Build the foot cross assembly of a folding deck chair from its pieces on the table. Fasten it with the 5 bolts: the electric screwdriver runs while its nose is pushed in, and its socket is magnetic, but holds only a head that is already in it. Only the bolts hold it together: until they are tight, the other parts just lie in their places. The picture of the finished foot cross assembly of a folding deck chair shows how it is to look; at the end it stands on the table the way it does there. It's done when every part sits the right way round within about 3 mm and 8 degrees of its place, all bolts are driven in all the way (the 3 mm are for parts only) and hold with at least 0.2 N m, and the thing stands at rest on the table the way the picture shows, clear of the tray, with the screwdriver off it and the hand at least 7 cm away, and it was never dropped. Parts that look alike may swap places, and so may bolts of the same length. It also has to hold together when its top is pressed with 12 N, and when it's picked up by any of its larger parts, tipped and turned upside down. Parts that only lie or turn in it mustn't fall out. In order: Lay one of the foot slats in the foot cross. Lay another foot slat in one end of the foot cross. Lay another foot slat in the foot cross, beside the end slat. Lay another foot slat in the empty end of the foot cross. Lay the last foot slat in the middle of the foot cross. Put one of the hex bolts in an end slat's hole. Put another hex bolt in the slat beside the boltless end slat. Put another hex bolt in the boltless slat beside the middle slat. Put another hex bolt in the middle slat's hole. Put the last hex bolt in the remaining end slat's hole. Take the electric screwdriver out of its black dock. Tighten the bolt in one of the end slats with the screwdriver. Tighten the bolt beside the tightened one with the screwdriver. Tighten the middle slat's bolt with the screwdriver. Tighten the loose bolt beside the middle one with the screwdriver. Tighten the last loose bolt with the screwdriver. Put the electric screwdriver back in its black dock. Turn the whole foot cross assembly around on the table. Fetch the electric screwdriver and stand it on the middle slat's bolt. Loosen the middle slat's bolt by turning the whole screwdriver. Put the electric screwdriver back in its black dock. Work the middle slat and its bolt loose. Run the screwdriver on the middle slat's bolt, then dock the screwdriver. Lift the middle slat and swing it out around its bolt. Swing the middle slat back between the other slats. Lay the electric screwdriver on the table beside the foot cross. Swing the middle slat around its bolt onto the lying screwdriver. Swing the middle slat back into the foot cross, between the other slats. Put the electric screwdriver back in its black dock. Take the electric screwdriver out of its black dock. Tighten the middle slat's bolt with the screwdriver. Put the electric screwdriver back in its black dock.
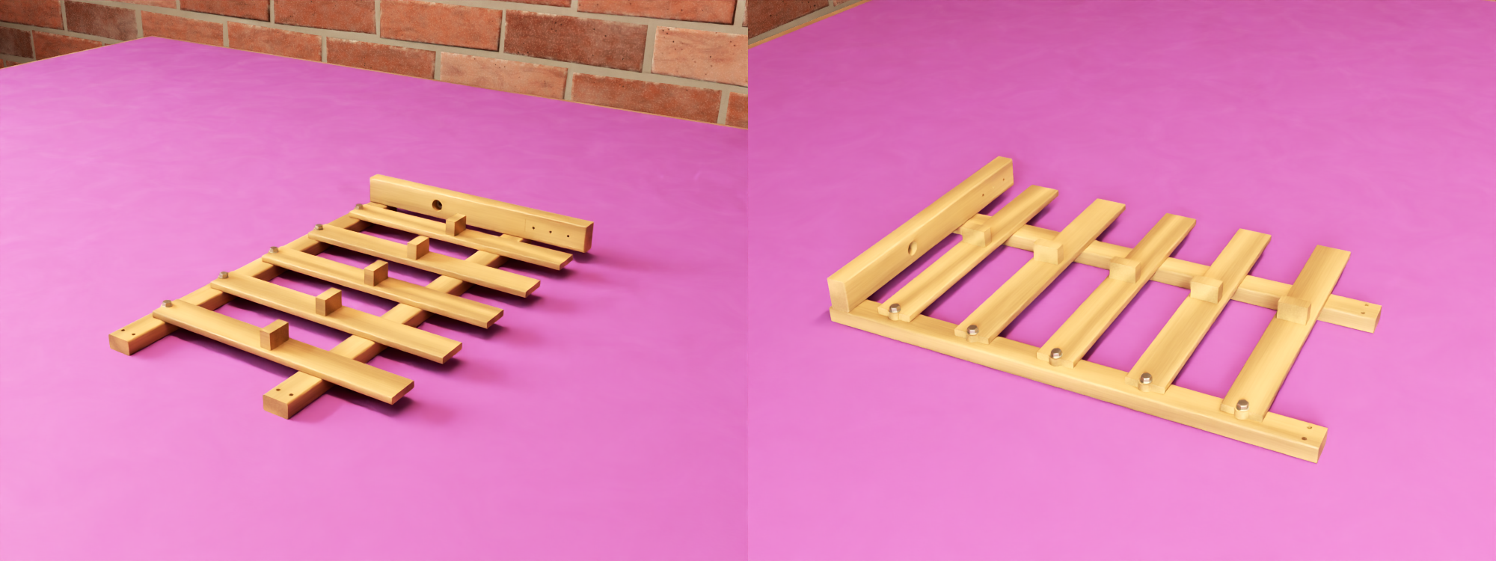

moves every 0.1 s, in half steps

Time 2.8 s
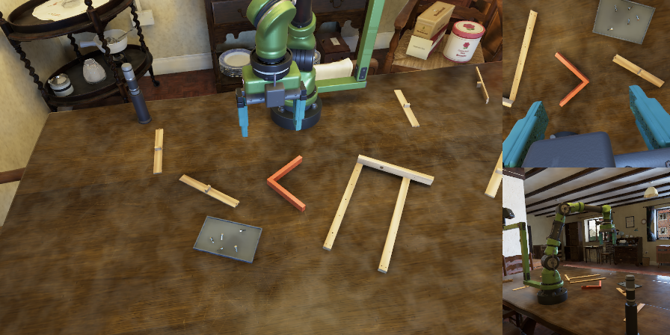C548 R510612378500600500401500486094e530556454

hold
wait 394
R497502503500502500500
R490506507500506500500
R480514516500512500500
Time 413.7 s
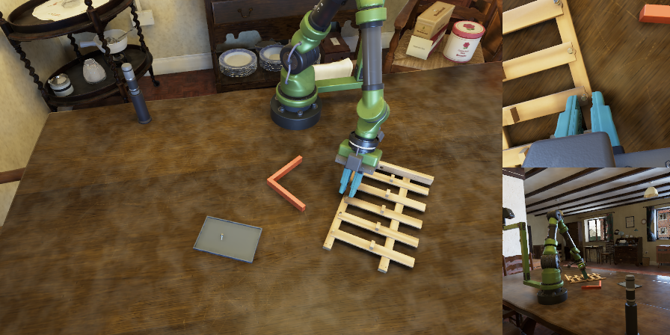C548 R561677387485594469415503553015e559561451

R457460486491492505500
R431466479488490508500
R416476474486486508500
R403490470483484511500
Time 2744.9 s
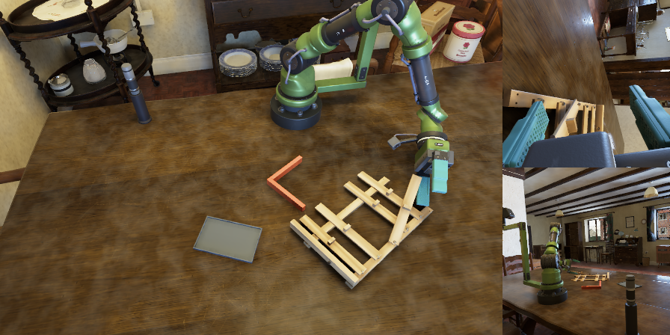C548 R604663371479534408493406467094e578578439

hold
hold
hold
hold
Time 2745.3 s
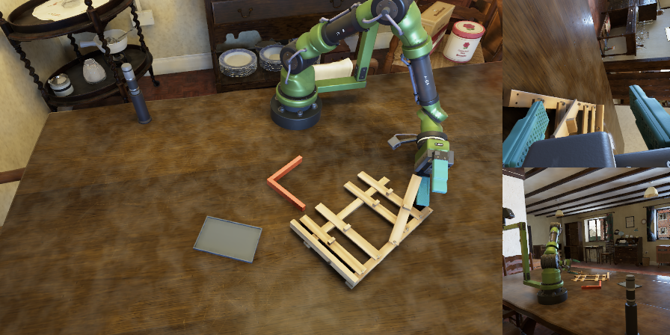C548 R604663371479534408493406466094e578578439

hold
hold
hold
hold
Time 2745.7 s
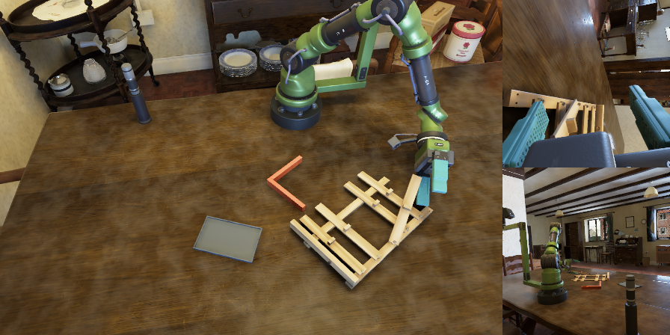C548 R604663371479534408493406466094e578578439

hold
hold
hold
hold
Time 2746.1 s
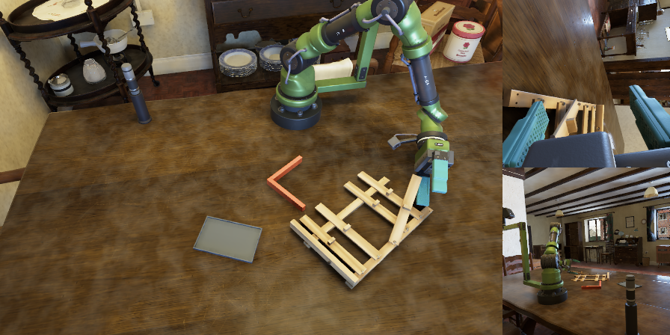C548 R604663371479534408493406466094e578578439

hold
hold
hold
hold
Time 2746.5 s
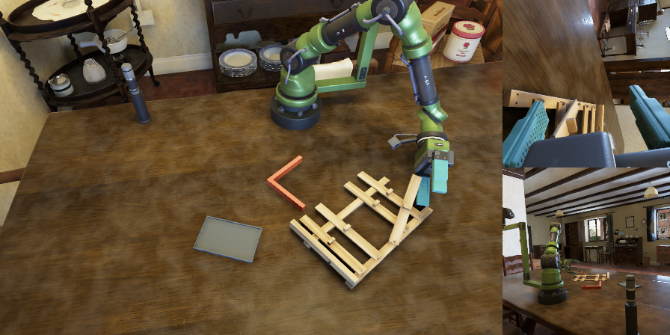C548 R604663371479534408493406466094e578578439

hold
hold
hold
hold
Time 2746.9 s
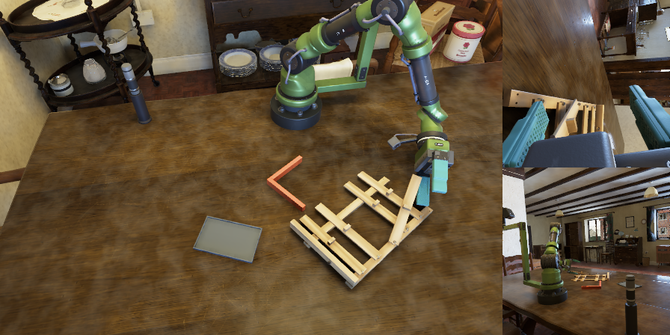C548 R604663371479534408493406466094e578578439

hold
hold
hold
hold
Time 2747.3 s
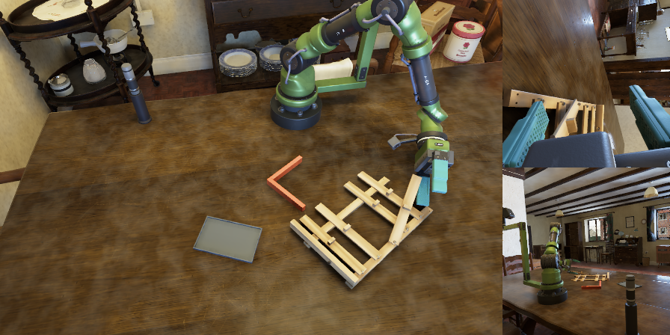C548 R604663371479534408493406466094e578578439

hold
hold
hold
hold
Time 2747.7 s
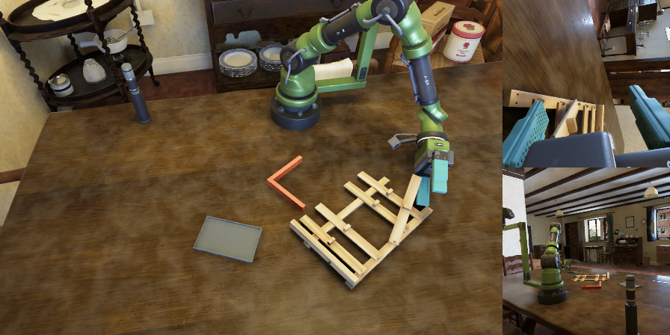C548 R604663371479534408493406466094e578578439

hold
hold
hold
hold
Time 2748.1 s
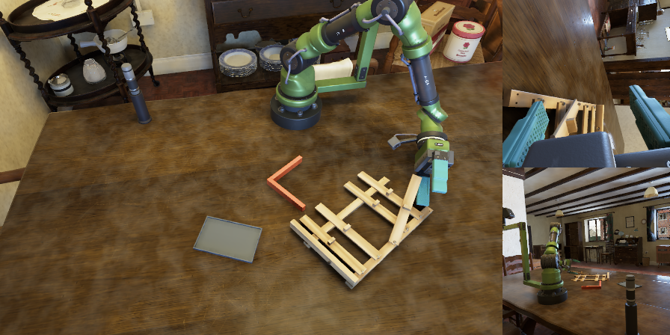C548 R604663371479534408493406466094e578578439

hold
hold
hold
hold
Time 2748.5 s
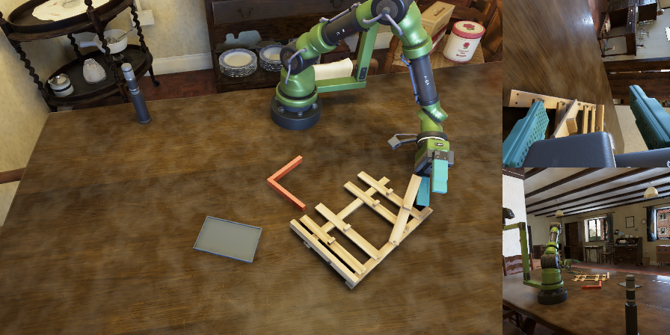C548 R604663371479534408493406466094e578578439

hold
hold
hold
hold
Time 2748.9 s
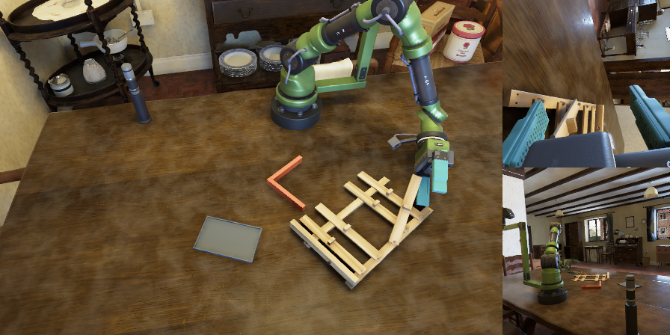C548 R604663371479534408493406466094e578578439

hold
hold
hold
hold
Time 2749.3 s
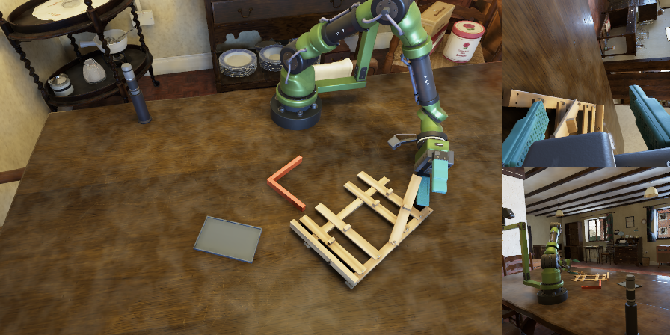C548 R604663371479534408493406466094e578578439

hold
hold
hold
hold
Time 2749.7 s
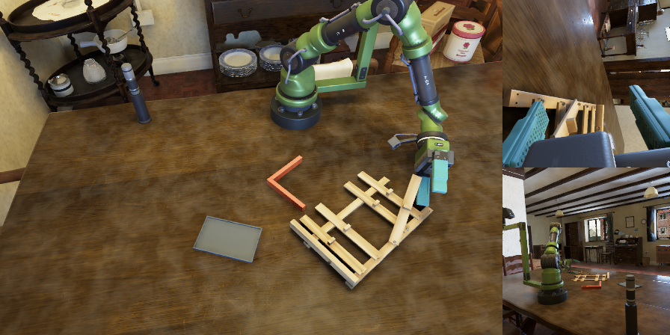C548 R604663371479534408493406466094e578578439

hold
hold
hold
hold
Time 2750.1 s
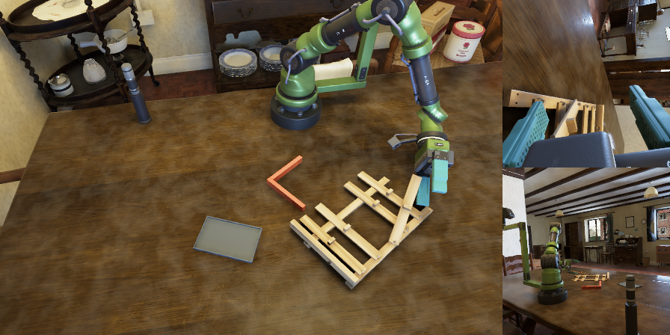C548 R604663371479534408493406466094e578578439

hold
hold
hold
hold
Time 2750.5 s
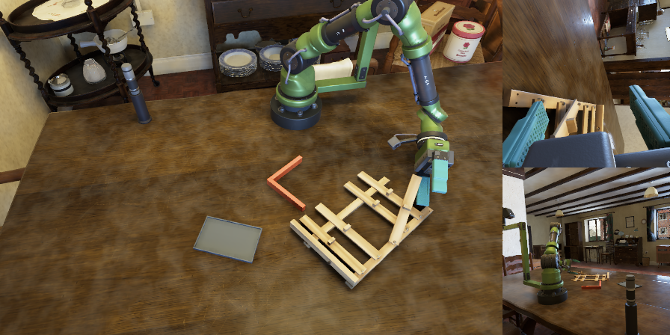C548 R604663371479534408493406466094e578578439

hold
hold
hold
hold
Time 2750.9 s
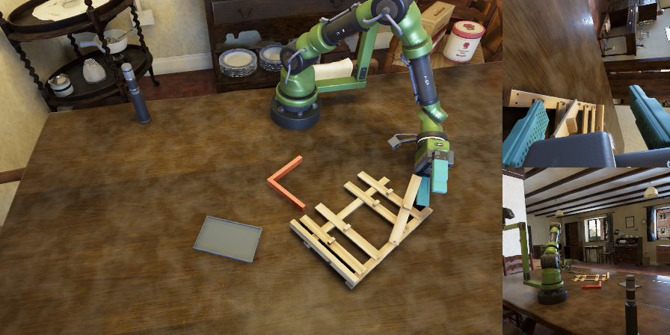C548 R604663371479534408493406466094e578578439

hold
hold
hold
hold
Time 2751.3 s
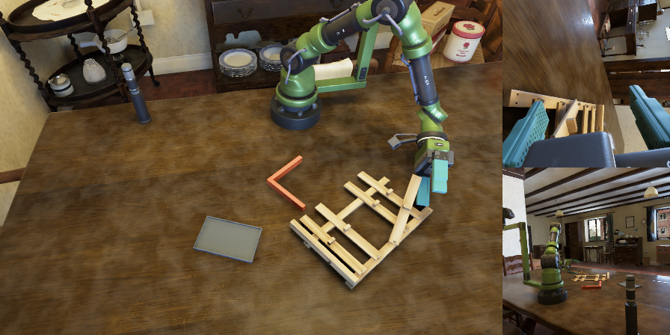C548 R604663371479534408493406466094e578578439

hold
hold
hold
hold
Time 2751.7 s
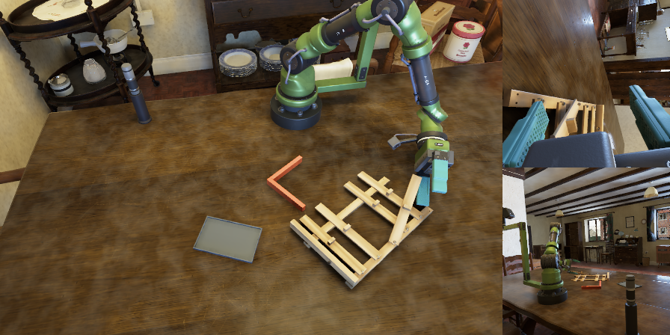C548 R604663371479534408493406466094e578578439

hold
hold
hold
hold
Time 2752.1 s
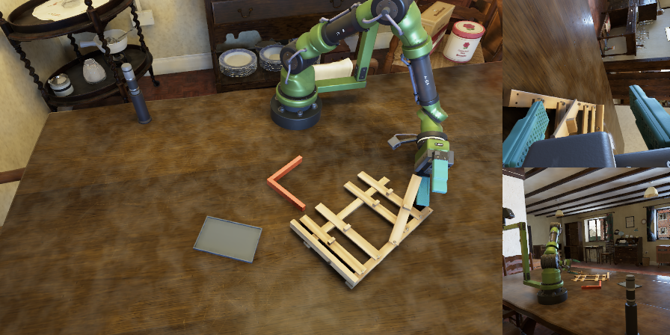C548 R604663371479534408493406466094e578578439

hold
hold
hold
hold
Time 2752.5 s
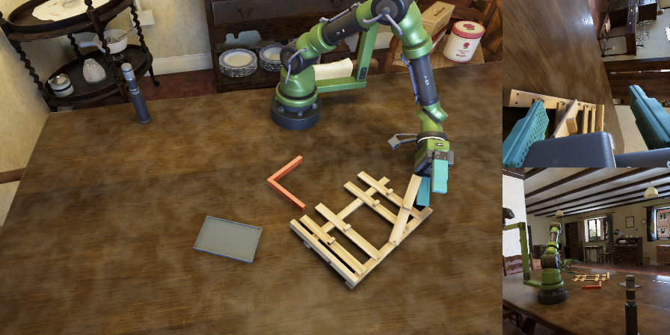C548 R604663371479534408493406466094e578578439

hold
hold
hold
hold
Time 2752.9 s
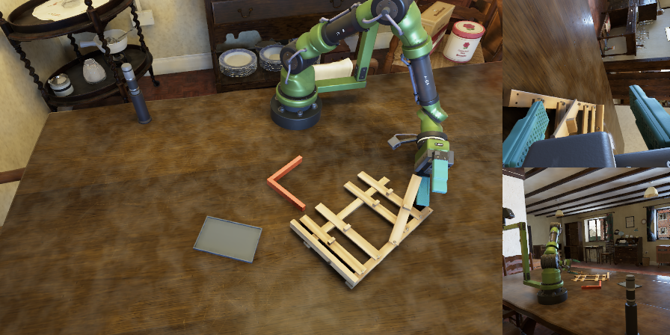C548 R604663371479534408493406466094e578578439

hold
hold
hold
hold
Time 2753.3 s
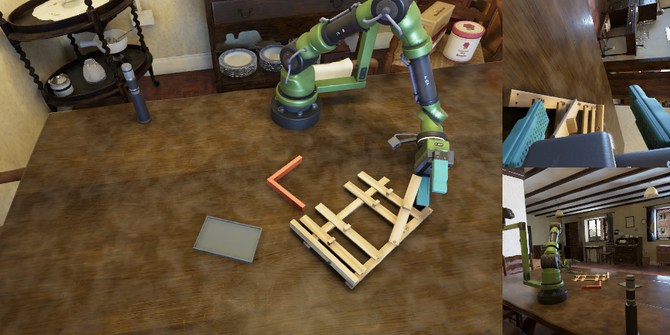C548 R604663371479534408493406466094e578578439

hold
hold
hold
hold
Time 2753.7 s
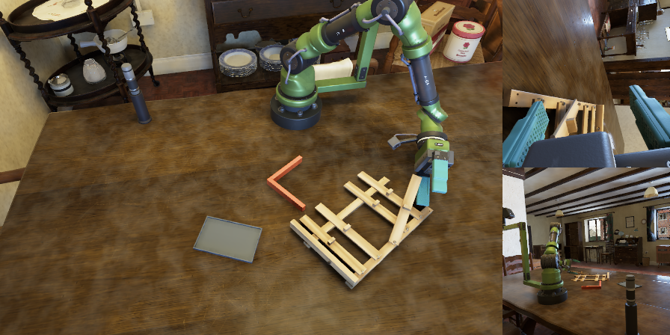C548 R604663371479534408493406466094e578578439

hold
hold
hold
hold
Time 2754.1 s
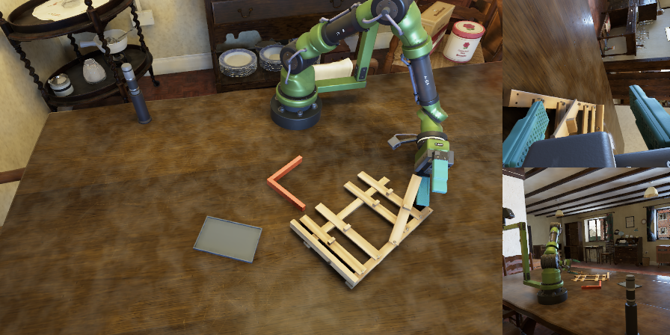C548 R604663371479534408493406466094e578578439

hold
hold
hold
hold
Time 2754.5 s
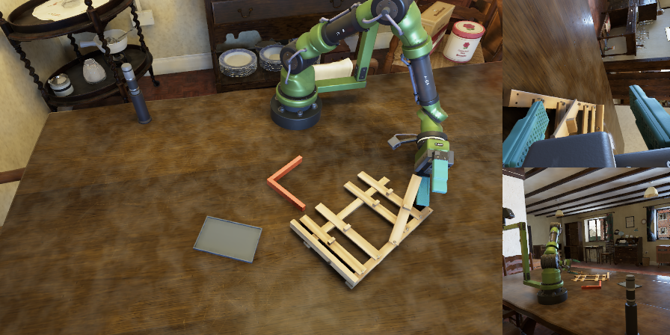C548 R604663371479534408493406466094e578578439

hold
hold
hold
hold
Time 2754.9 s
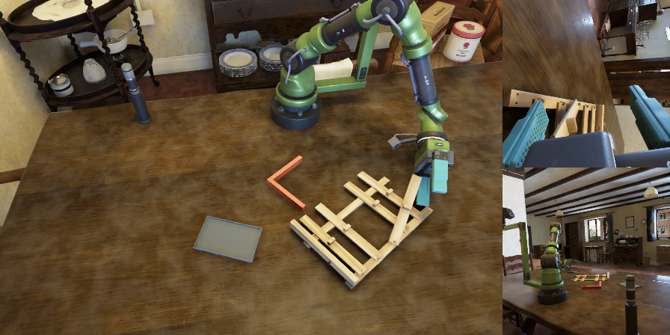C548 R604663371479534408493406466094e578578439

R500498500
hold
R500498500
R499496499
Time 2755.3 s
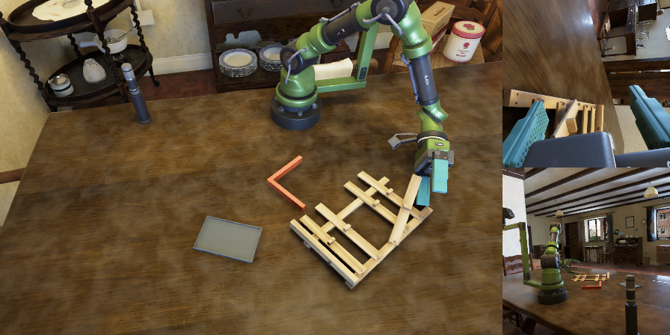C548 R604663371479534408493406466094e578578439

R497496500501500499500
R497498500
R499498499
R499496499
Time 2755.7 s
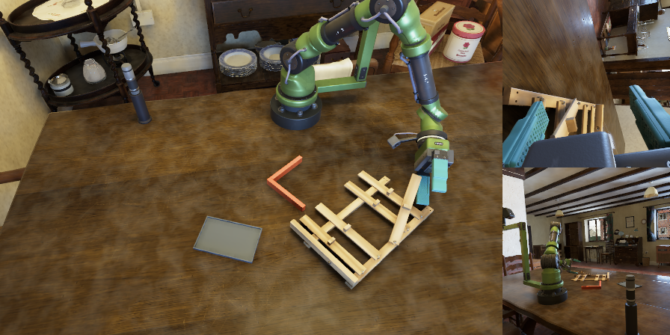C548 R603663371479535409492406466094e577577439

R499496499503500500500
hold
R501500499500500500500
R500500500
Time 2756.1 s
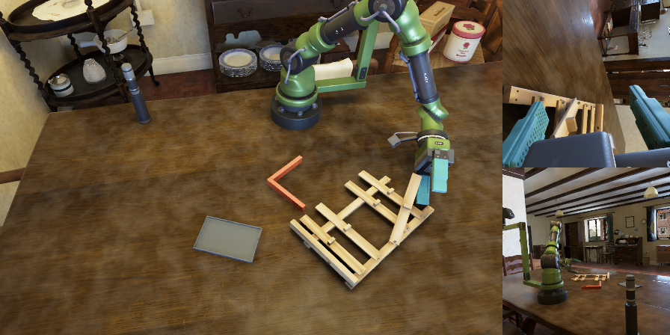C548 R603662371479536409492407465094e576576439

hold
hold
hold
hold
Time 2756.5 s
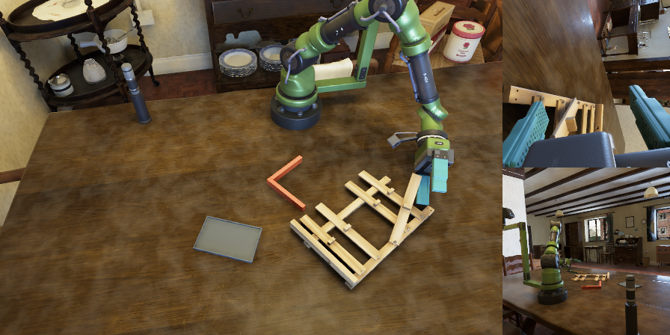C548 R603662371479536409492407465094e576576439

hold
hold
hold
hold
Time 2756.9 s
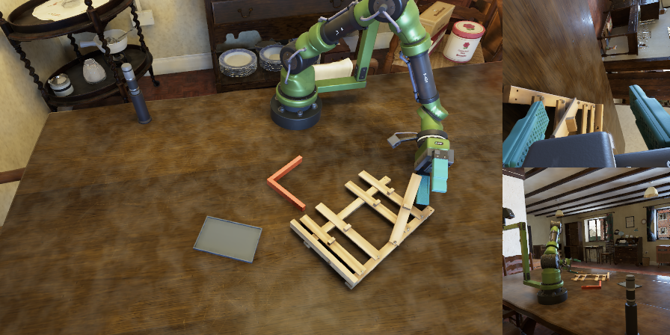C548 R603662371479536409492407465094e576576439

hold
hold
hold
hold
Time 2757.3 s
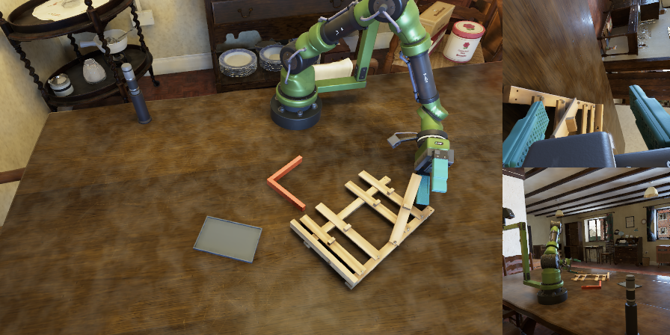C548 R603662371479536409492407465094e576576439

hold
hold
hold
hold
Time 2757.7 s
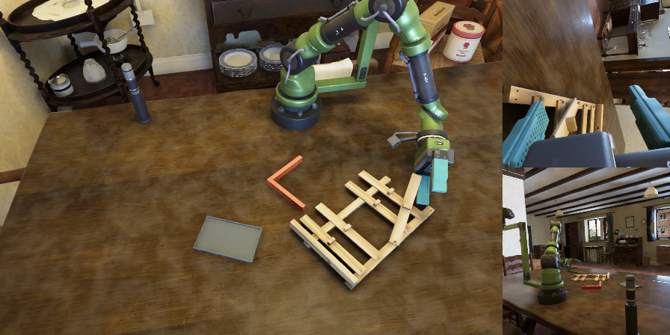C548 R603662371479536409492407465094e576576439

hold
hold
hold
hold
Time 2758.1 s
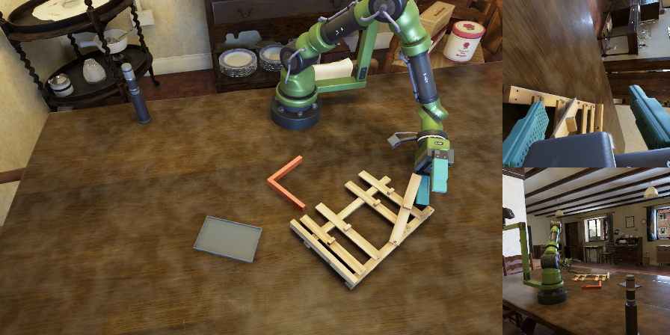C548 R603662371479536409492407465094e576576439

hold
hold
hold
hold
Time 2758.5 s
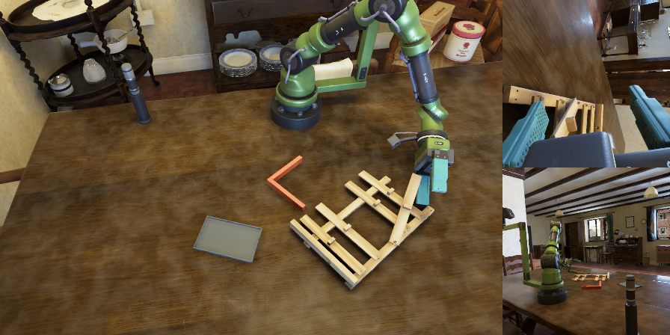C548 R603662371479536409492407465094e576576439

hold
hold
hold
hold
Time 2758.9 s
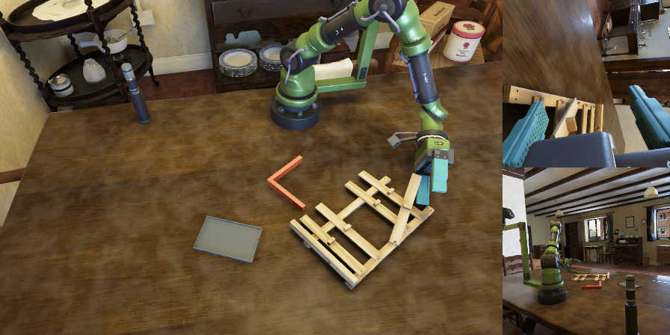C548 R603662371479536409492407465094e576576439

hold
hold
hold
hold
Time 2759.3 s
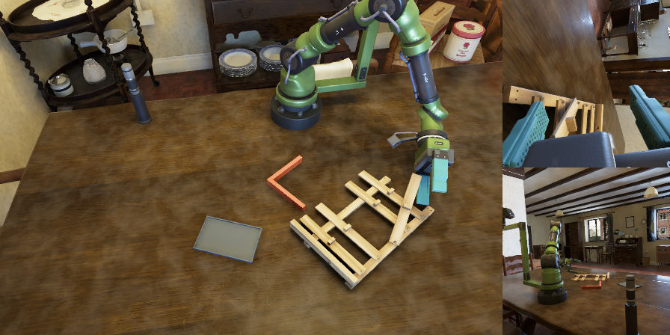C548 R603662371479536409492407465094e576576439

hold
hold
hold
hold
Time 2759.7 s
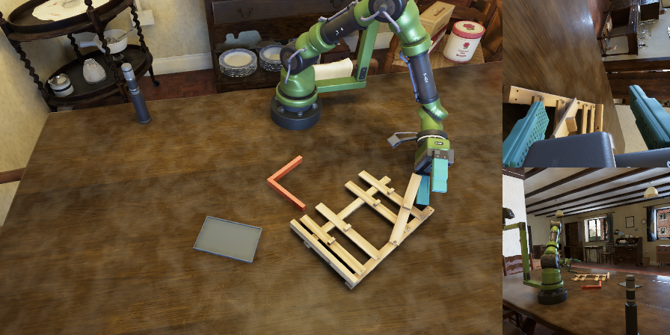C548 R603662371479536409492407465094e576576439

hold
hold
hold
hold
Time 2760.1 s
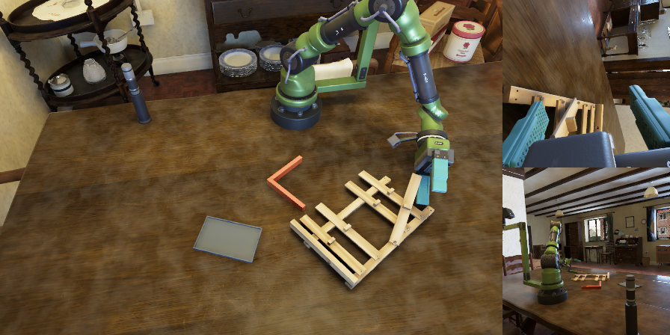C548 R603662371479536409492407465094e576576439

hold
hold
hold
hold
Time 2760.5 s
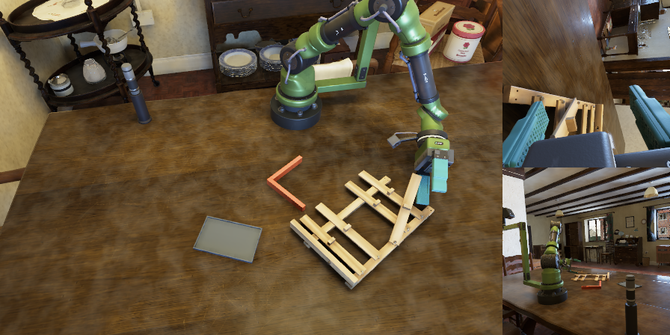C548 R603662371479536409492407465094e576576439

hold
hold
hold
hold
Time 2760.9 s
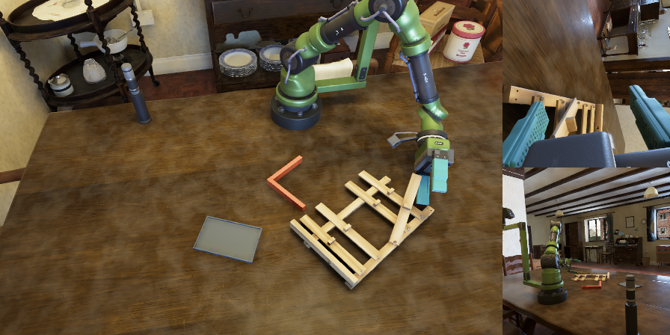C548 R603662371479536409492407465094e576576439

hold
hold
hold
hold
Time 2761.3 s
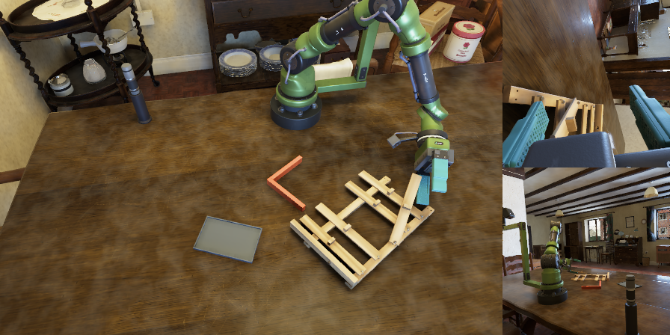C548 R603662371479536409492407465094e576576439

hold
hold
hold
hold
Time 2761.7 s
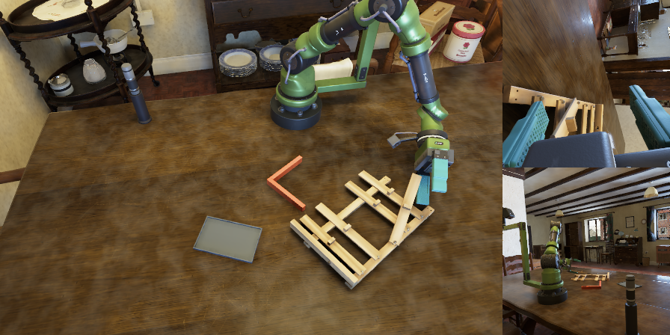C548 R603662371479536409492407465094e576576439

hold
hold
hold
hold
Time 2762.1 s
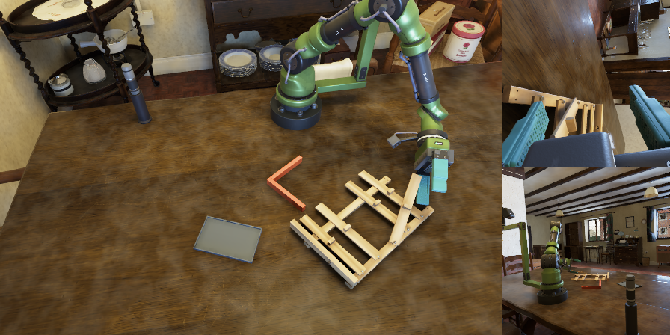C548 R603662371479536409492407465094e576576439

hold
hold
hold
hold
